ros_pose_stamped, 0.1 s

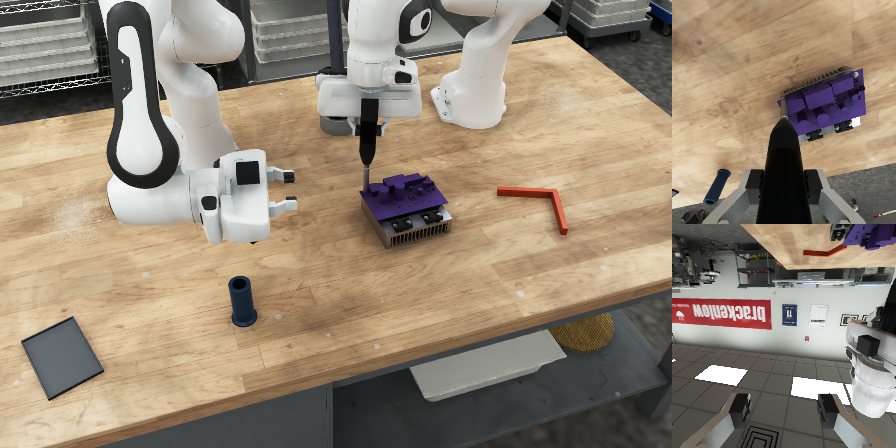R 517 -258 254, 19 98 0, -98 19 0, 56. L 337 -49 215, 9 -3 -100, 34 94 0, 33. Camera 1307 -427 917, -70 22 -68, 30 95 0
right_pose: {position: {x: 0.5172, y: -0.2578, z: 0.2541}, orientation: {x: -0.450, y: 0.546, z: 0.448, w: 0.546}}
right_gripper: {position: 0.0560}
left_pose: {position: {x: 0.3368, y: -0.0491, z: 0.2152}, orientation: {x: 0.173, y: 0.984, z: -0.009, w: 0.049}}
left_gripper: {position: 0.0335}

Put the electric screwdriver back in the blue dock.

right_pose: {position: {x: 0.5131, y: -0.2136, z: 0.2491}, orientation: {x: -0.440, y: 0.554, z: 0.438, w: 0.554}}
left_pose: {position: {x: 0.3378, y: -0.0495, z: 0.2362}, orientation: {x: 0.173, y: 0.984, z: -0.009, w: 0.049}}
left_gripper: {position: 0.0000}
